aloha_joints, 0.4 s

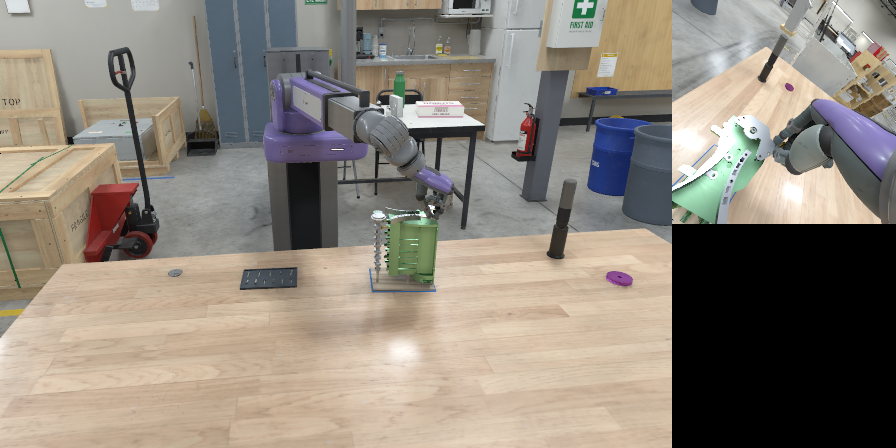R joints -16 89 151 38 -82 -73, 630 294 214, -8 3 -100, 4 100 3, 1, tips 15 39 122, 24 56 122, 6 53 122, -8 29 69, -17 31 61. Torso joints 679. Base. Camera 1633 -29 659, -91 8 -42, 9 100 -1
[-0.281, 1.557, 0.151, 0.670, -1.428, -1.283, 0.01, 0.015, 0.039, 0.122, 0.024, 0.056, 0.122, 0.006, 0.053, 0.122, -0.008, 0.029, 0.069, -0.017, 0.031, 0.061, 0.679, 0.000, 0.000, 0.000]

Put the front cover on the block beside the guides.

[-0.279, 1.555, 0.151, 0.670, -1.427, -1.285, 0.00, 0.016, 0.046, 0.120, 0.023, 0.052, 0.121, 0.007, 0.052, 0.122, -0.008, 0.029, 0.068, -0.016, 0.031, 0.061, 0.679, 0.000, 0.000, 0.000]
